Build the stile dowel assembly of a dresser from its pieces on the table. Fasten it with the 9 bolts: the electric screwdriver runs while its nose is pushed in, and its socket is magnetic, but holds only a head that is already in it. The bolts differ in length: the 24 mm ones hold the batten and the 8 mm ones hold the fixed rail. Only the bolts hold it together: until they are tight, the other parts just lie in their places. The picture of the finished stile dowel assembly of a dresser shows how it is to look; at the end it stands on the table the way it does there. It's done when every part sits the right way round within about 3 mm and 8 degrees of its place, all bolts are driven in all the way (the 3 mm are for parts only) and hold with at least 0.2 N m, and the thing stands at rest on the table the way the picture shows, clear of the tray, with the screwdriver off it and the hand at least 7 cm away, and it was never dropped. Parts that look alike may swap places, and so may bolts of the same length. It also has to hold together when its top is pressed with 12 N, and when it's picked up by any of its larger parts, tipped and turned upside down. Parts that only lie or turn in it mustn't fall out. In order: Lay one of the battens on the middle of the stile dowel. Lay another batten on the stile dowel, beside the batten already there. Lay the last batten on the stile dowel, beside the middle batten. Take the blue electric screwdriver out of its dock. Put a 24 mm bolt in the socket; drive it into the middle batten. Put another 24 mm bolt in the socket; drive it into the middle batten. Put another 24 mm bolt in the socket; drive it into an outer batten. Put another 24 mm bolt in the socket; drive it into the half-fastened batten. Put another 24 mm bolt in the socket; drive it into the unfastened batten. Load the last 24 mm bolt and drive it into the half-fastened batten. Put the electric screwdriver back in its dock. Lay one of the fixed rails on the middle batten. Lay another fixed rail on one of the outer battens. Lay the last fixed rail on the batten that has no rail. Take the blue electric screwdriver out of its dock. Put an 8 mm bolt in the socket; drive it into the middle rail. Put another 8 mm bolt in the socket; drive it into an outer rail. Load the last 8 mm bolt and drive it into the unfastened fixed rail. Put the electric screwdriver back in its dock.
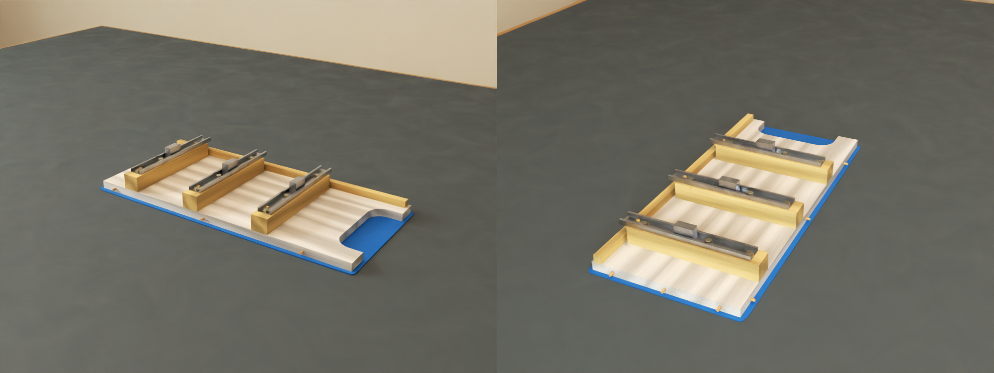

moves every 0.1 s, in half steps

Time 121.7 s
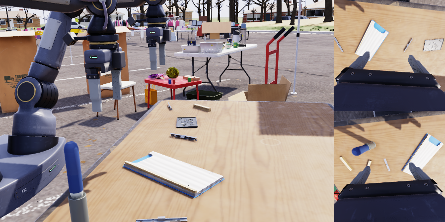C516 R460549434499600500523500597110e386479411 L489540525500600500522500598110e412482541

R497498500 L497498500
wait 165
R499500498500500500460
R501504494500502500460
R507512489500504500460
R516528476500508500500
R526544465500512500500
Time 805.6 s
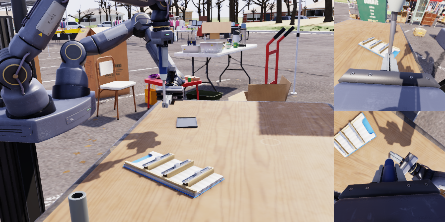C516 R492544553502600499467502594031e425469514 L492582552478525406402500522001e466505637

R496498495502558499500
R496498495502564499500
R497496497502564499500
R497498497502562499500
R497498497502562499500
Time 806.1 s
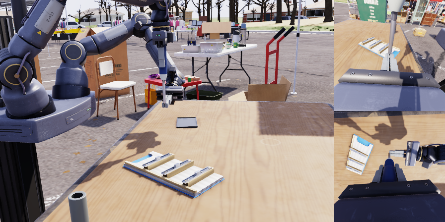C516 R492544553502600499523500597031e423468517 L492582553478525406403500522001e466505636

R496498495502564499500
R496498495502562499500
R496498495502562499500
R496498495502562499500
R497498497500558500500
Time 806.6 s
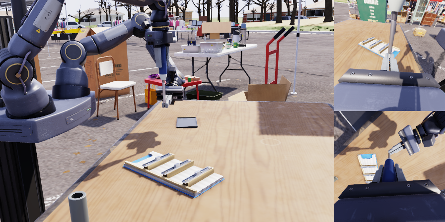C516 R492544552503600499571499570031e420467520 L492582552478525406403500522002e466505636

hold
R496498498500506500500
R497498497500494500500
hold
hold
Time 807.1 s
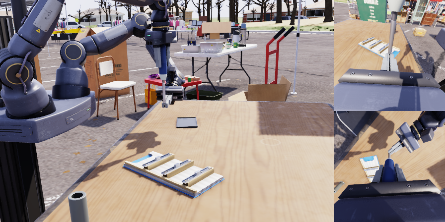C516 R492544552502600499576499566031e420467521 L492582552478525406403500522001e466505636

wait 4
L497498500500500500514
L497498500500500500511
hold
hold
hold
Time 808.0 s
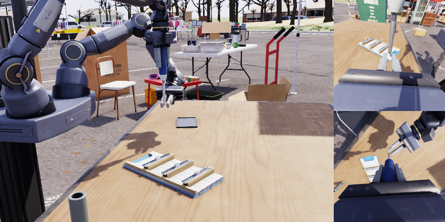C516 R492544552502600499576500566031e421467522 L492582553478525406403499522012e466505637

L500500503
L500500513503500497500
R497494497 L501500523506500495500
R495494488502498499500 L497500528512502490500
R497498474502496499500 L490500532523506481500
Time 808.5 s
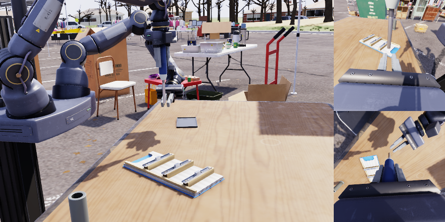C516 R492543552502600499575499566031e420467521 L492582557479530407403502523012e465502637

R497508453500492500500 L484500531537510472500
R498522432498490501500 L479500531547514463500
R496534414500486500500 L476498530555518459500
R496538404500486500500 L476496530556522461500
R496540399499484498500 L476496530556524464500
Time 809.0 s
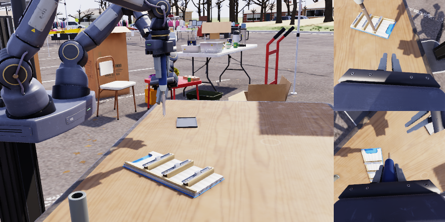C516 R492552531502600499567499574031e420465511 L487582566484574434412520543012e454480629

R495544395497484500500 L477496532558526467500
R494542399498484501500 L477494532558528470500
R497540396498484501500 L477492535559532471500
R500538406500484500500 L477492532556530477500
R499544415500486500500 L479492531553528482500
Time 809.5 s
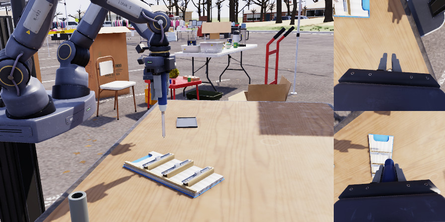C516 R491563506502600499556500583031e421466499 L482581575495598480431511572012e441464612

R499544430499488498500 L482492525544522487500
R496540449499492498500 L487494519532516492500
R495530473 L491496511517508496500
R497520490 L494498505509504498500
R499510498
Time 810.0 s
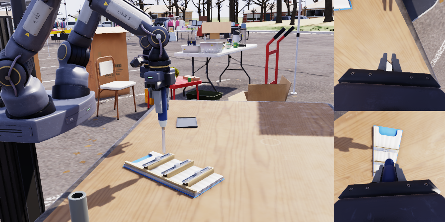C516 R491572496502600499552500586031e424470493 L480580578501600500440500580012e435461602

hold
hold
hold
hold
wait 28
R497498503
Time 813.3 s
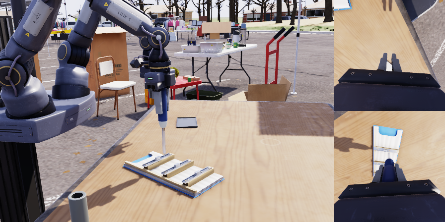C516 R491572496502600499552500585031e424470493 L480580578500600500439500580012e435461602

R494502505
R490504506
R488506507
R490504506
R494506505
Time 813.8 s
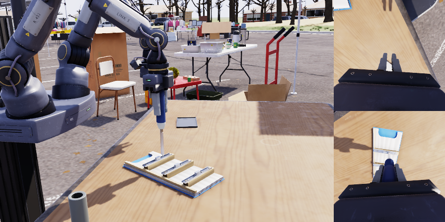C516 R489574498502600499552500585031e424470494 L480580578500600500439500580012e435461602

R497506503
R497504503
R497502500
R498502501
hold
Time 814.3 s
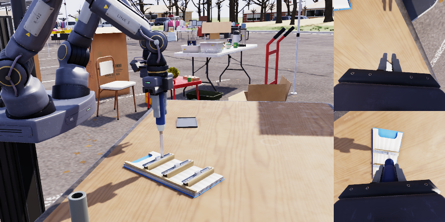C516 R489576498502600499552500585031e425470494 L480580578500600500439500580012e435461602

R498498501
R497496500500498500500
hold
R498496501500500500500
hold
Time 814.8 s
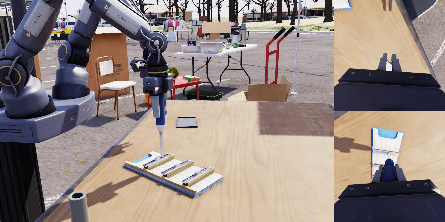C516 R489576498502600499551500586031e425470494 L480580578500600500439500580012e435461602

hold
R497500500
R497502500
R497506500
R498508501
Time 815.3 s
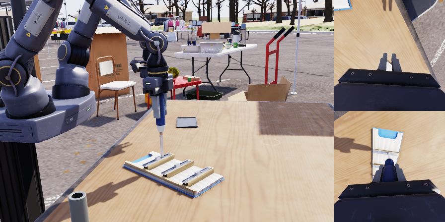C516 R489577498502600499552500586031e425470494 L480580578500600500439500580012e435461602

hold
hold
hold
hold
R497506500
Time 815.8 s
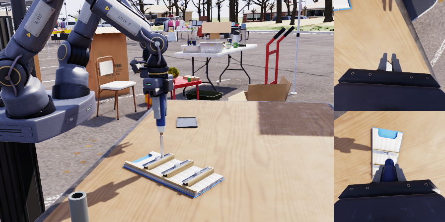C516 R489577498502600498552501586031e426471494 L480580578500600500439500580012e435461601

hold
hold
hold
hold
hold
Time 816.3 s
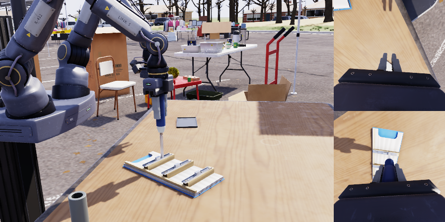C516 R489577498502600498552501586031e426471494 L480580578500600500439500580012e435461601

R497506500
hold
hold
hold
R498506501
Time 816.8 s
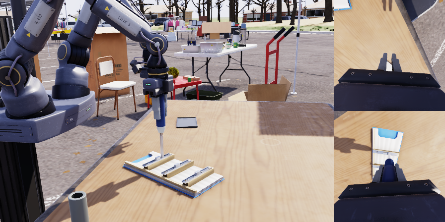C516 R489577498502600499552500586031e426471494 L480580578500600500439500580012e435461601

hold
hold
hold
hold
R497506500
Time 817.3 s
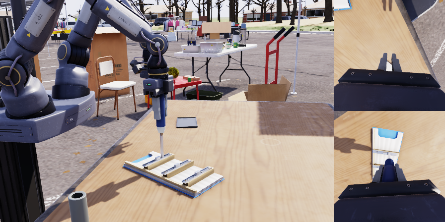C516 R489578498502600498552501586031e426471494 L480580578500600500439500580012e435461601

hold
hold
hold
hold
R498506501
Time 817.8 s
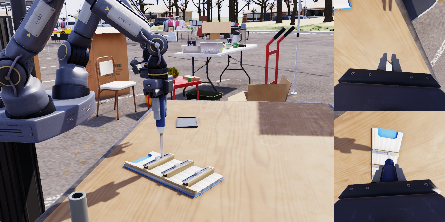C516 R489578498502600499552500586031e426471494 L480580578500600500439500580012e435461601

hold
hold
R497506500
hold
hold
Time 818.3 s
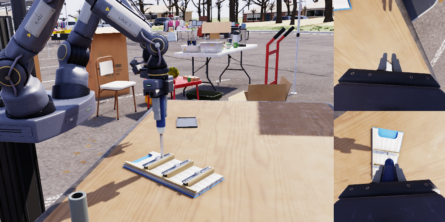C516 R489578498502600499552500586031e426471494 L480580578500600500439500580012e435461601

hold
hold
R498506501
hold
hold
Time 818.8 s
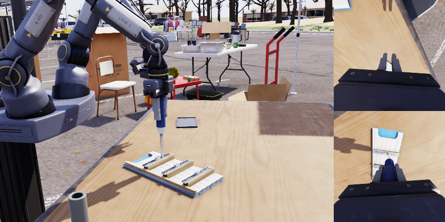C516 R489578498502600498551501586031e426471494 L480580578500600500439500580012e435461601

R496506501
hold
hold
R498506501
hold
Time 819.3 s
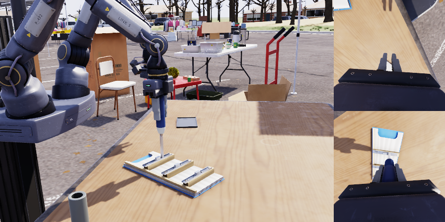C516 R489578498502600498552500586031e426471494 L480580578500600500439500580012e435461601

hold
hold
hold
hold
hold
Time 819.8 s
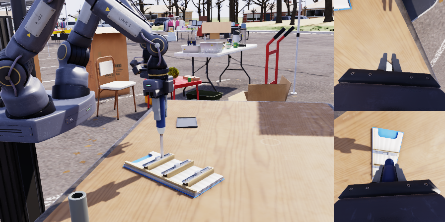C516 R489578498502600498552501586031e426471494 L480580578500600500439500580012e435461601

hold
R497504500
R497498500
R497494500
hold
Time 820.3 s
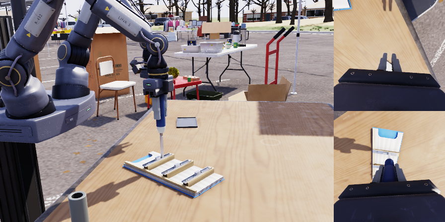C516 R489577498502600499552500586031e426471494 L480580578500600500439500580012e435461601

hold
hold
hold
Re505500512
hold
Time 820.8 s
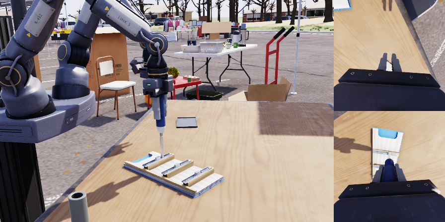C516 R489577498502600499552500586031e426471495 L480580578500600500439500580012e435461602

R498498501500496500500
R498498501500492500500
R498492501500492500500
R498486501
L498498501
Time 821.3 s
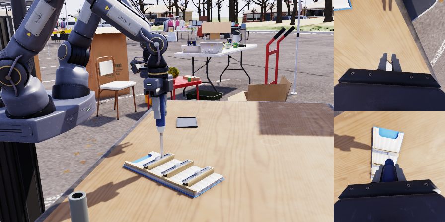C516 R489577498502600499548500588031e426470495 L480580578500600500439500580012e435461601

R498490501
hold
hold
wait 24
R497494500
R496490501
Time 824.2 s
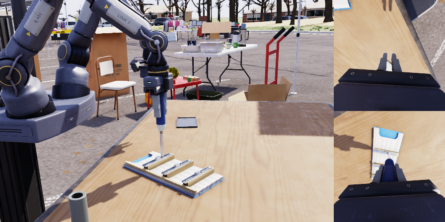C516 R489576498502600499548500588031e425470495 L480580578500600500439500580012e435461602

R493482495
R490472485500502500500
R482466466500504500500
R471464446500508500500
R463464427500510500500
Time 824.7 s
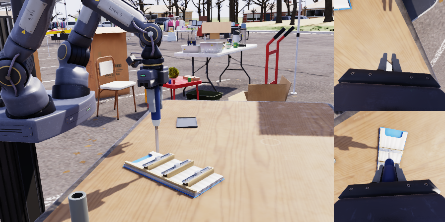C516 R486570492502600499550500586031e420466492 L480580578500600500439500580012e435461602

R458464415500512500500
R457466411500512500500
R454468411498512501500
R454466408498512501500
R456468409500512500500
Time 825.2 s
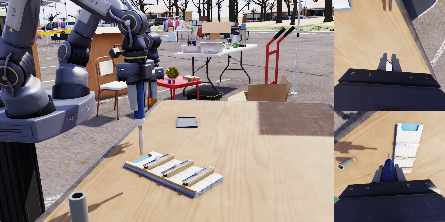C516 R474561467501600498560500580031e408462483 L480580578500600500439500580012e435461602

R456468409500512500500
R453468409500512500500
R452466408500512500500
R450466409500514500500
R453470412498514501500
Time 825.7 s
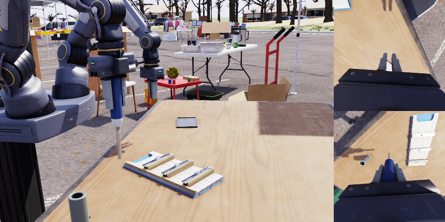C516 R462553443501600499569500572031e399460476 L480580578500600500439500580012e435461602

R453470409497512500500
R452468405499512498500
R449468407500512500500
R450468409500512500500
R453470412500512500500
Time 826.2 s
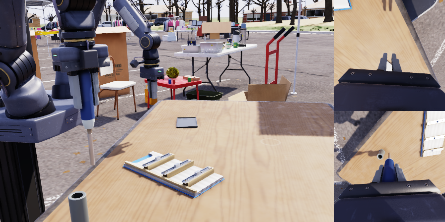C516 R449546419501600499576500565031e395461471 L480580578500600500439500580012e435461602

R459480422498512501500
R470500442498508501500
R479520463499504498500
R490534482499502498500
R495532494
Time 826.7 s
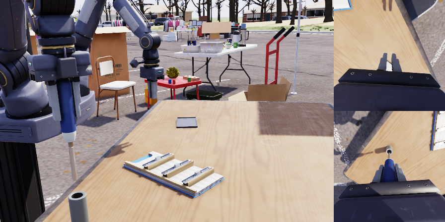C516 R444549407501600499580500561031e396464466 L480580578500600500439500580012e435461601

R498524501
R498514501
hold
hold
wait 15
R500500503
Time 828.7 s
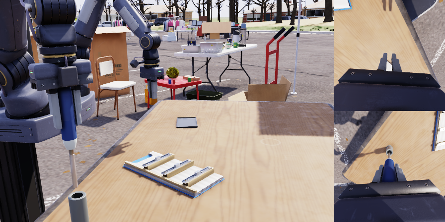C516 R444553407501600498580500561031e398465465 L480580578500600500439500580012e435461601

R500506503
R500518503
R500532503
R500546503
R500554503
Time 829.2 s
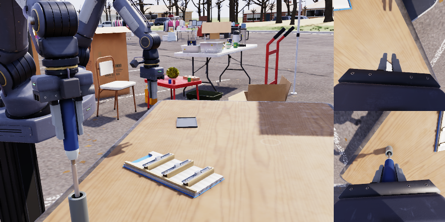C516 R444560407501600498580500560031e400467464 L480580578500600500439500580012e435461601

R500558503
R498560501
R497558500
R497554500
R498542501
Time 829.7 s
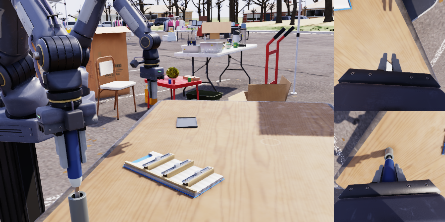C516 R444575407501600498580500561031e405473459 L480580578500600500439500580012e435461601

R500530503
R500520503
R498514504
R498510504
R498504504
